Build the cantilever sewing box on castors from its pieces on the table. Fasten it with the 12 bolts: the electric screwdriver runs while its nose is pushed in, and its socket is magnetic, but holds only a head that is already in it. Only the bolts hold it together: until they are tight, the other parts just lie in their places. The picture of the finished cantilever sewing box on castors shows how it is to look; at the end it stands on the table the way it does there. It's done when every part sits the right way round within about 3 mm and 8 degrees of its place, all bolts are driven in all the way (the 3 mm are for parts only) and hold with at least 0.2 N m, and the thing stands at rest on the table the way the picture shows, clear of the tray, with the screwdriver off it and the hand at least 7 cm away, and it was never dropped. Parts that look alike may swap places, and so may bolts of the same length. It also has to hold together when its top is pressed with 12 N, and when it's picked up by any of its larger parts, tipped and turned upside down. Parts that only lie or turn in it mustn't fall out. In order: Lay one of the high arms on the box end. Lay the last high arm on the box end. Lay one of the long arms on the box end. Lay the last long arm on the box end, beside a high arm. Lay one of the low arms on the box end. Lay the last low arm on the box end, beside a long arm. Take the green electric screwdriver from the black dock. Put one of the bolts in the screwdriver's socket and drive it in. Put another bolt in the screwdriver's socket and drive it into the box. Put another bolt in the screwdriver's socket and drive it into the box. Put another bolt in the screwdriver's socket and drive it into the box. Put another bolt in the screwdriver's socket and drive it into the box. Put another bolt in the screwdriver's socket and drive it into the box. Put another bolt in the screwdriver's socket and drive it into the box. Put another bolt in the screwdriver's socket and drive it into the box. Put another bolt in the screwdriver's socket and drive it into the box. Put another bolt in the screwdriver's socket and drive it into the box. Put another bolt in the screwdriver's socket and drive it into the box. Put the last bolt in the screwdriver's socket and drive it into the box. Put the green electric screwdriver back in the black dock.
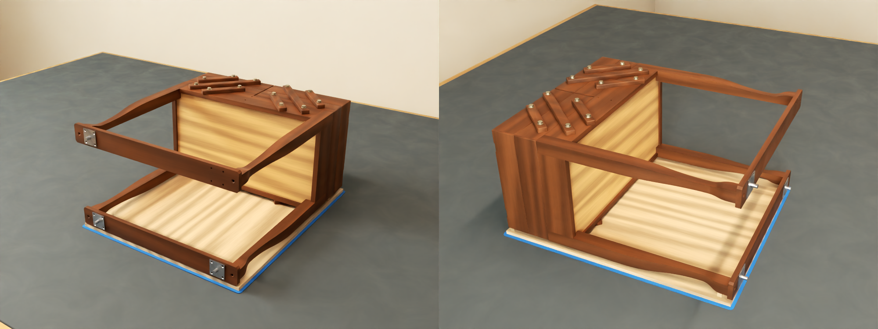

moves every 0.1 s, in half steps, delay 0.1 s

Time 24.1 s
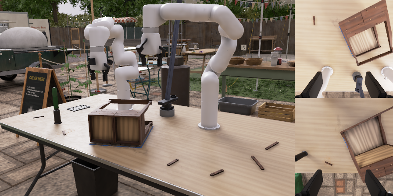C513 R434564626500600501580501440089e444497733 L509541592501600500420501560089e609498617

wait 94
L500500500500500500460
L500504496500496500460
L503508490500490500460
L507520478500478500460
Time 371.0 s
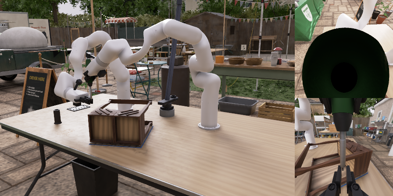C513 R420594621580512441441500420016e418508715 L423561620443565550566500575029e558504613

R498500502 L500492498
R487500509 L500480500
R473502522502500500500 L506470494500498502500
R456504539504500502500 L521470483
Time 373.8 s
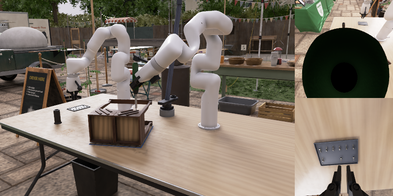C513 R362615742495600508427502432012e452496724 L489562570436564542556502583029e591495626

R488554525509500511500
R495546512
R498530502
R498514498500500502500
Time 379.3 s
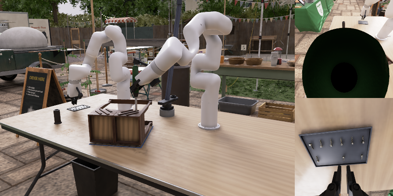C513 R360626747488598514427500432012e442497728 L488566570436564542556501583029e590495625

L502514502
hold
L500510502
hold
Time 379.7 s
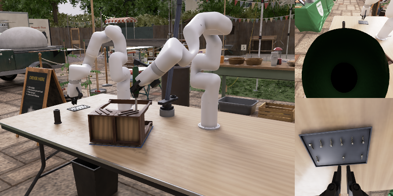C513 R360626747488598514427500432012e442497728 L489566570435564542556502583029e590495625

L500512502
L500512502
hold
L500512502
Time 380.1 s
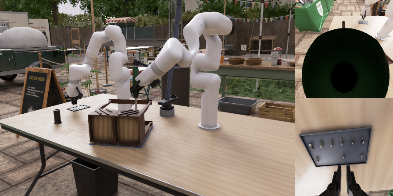C513 R360626747488598514427500432012e442497728 L489567570436564542556501583029e590495625

hold
hold
hold
hold
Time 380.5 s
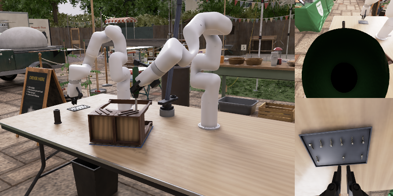C513 R360626747488598514427500432012e442497728 L489567570436564542556501583029e590495624

hold
L500512502
hold
hold
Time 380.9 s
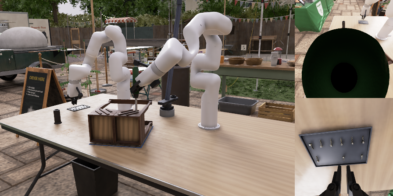C513 R360626747488598514427500432012e442497728 L489567570436564542556501583029e590495624

L500512502
hold
L500514502
hold
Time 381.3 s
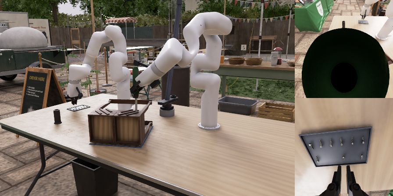C513 R360626747488598514427500432012e442497728 L489567570436564542556501583029e590495624

hold
R500502500
R502510500
R502520498
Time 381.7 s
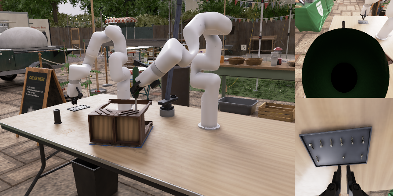C513 R360626747488598514427500432012e442497728 L489567570436564542556501583029e590495624

R502524498
R500522498 L500512502
R500514500
R502510500 L500514502
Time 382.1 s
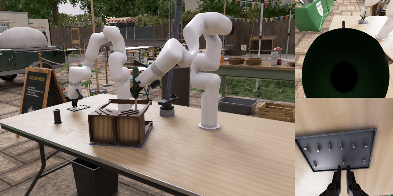C513 R361630747488598514427500432012e438498729 L489567570436564542556501583029e590495624

hold
hold
hold
R500498500500500500496
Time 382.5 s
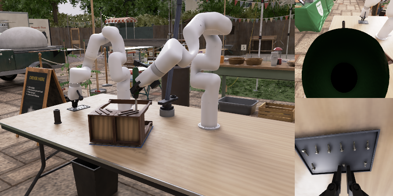C513 R361632747488598514427500432012e437499730 L489567570436564542556501583029e590495624

hold
hold
hold
hold
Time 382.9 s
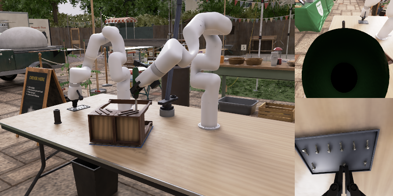C513 R361631747488598514427500432005e438499730 L489568570436564542556501583029e590495624

R502502496
R507502490
R511502489496500498500 L500512502
R511500491492500494500
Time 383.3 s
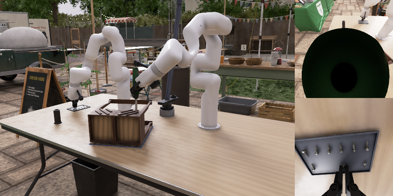C513 R361632746488598514427500432005e438498729 L489568570436564542556501583029e590495624

R506504496485502485500e495502512 L500512502
R502504494481500481500
R502504498485500487500 L500514502
R502504494
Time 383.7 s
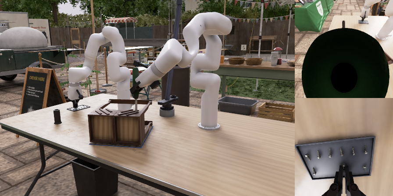C513 R363632745497600505426501433005e437499731 L489568570436564542556501583029e590495624

hold
R502504498500500500495
R504504496
R504498496
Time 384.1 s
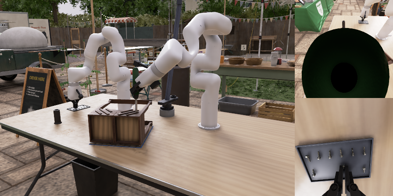C513 R363632745498600502427500432004e437499732 L489568570435564542555501583029e590495624

R504502496
hold
hold
hold
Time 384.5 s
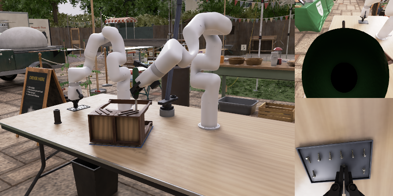C513 R364633744499600501427500432002e437499731 L489568570436564542556501583029e590495624

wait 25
L500510502
R502492500 L500500502
R502478498 L500488502
R503458488498500496500 L498472504
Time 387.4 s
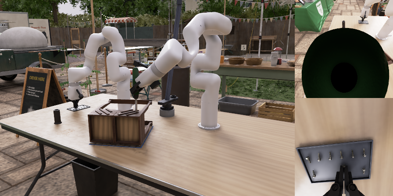C513 R364632744499600501427500432002e437499731 L489567570436564542556501583029e590495624

R510448475494500492500 L492458508
R521454447489498485500 L473454520
R533468422483496477500 L452470537500504498500
R538476404480494471500 L429480554500506500500
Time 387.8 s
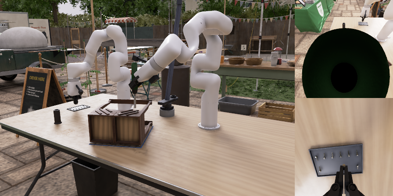C513 R365624741502600499426501432002e445497726 L487562571435564542556502583029e591495626

R538472400478496471500 L418482559500504500500
R542474400476496471500 L414486563500504500500
R542474396474494470500 L410486567500504502500
R542476398474496468500 L410486565500504502500
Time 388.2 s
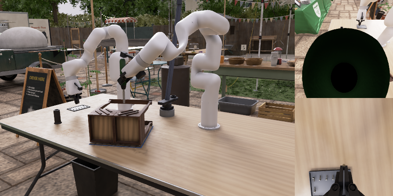C513 R374618719523596484429505429002e447496723 L470558584438564545559500581029e587496624

R544476394474496468500 L410486567500504502500
R542474394474496468500 L410484567500504502500
R542474398476496471500 L412484565500504502500
R542474398474496470500 L410486565500504500500
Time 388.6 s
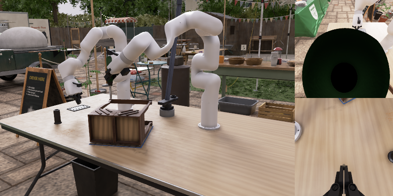C513 R383613698542585469433507426002e444497723 L452555598439564547562501579029e579496620

R542474400474496470500 L412486563498504500500
R542474396474496470500 L410486563500504502500
R540474398474498472500e455514507 L420488559500504502500
R540474398474498470500 L435496546
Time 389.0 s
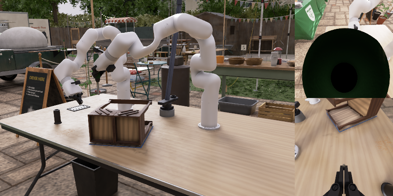C513 R392608676559568457437507423002e437498723 L433552612441564549565501576029e568500616

R542472400474498470500 L452502533500502502500
R542472398474498472500 L475514515
R540474400474500472500 L492520504
R540474400472500472500 L500516502
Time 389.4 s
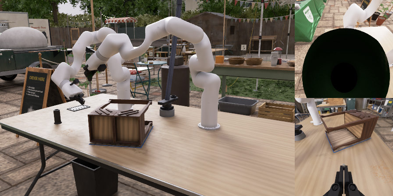C513 R400603655572547448439505421002e428502724 L423553619442564550566501575029e559503614

R542474400474500472500
R544474404475500475500
R547476409479500477500
R546480427485502485500
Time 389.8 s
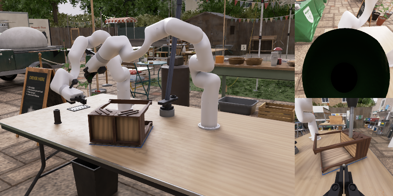C513 R409597635579522443441502419002e417508722 L423556619441564550566501575029e559503613

R547484445492502492500
R540490462496502496500
R529494478
R511498491
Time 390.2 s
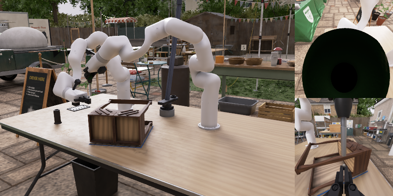C513 R418594622580512441441501419002e414510719 L423556619442564550566501575029e559503613

hold
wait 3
R502500500
hold
hold
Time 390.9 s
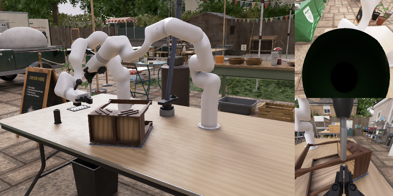C513 R420593621580511441440501420002e415509719 L423556619442564550566501575029e559503613

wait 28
L500504498
L502512498
L502518498
L502516500
